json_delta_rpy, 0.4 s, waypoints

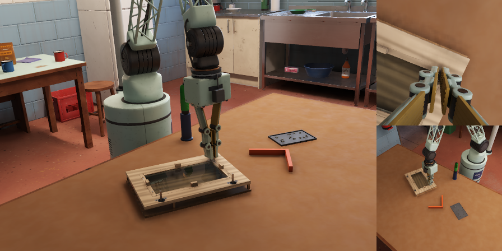R 126 -592 66, 1 -3 -100, 95 32 0, 5. Base. Camera -254 -1656 574, 26 90 -35, 95 -30 -5

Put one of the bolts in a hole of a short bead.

{"arm": {"position": {"x": 0.0, "y": -0.8, "z": -6.1}, "rotation": {"roll": -0.4, "pitch": 0.3, "yaw": 0.5}, "grip": 0.00}, "base": {"forward": 0.1, "left": 0.1, "turn_left": 0.0}}
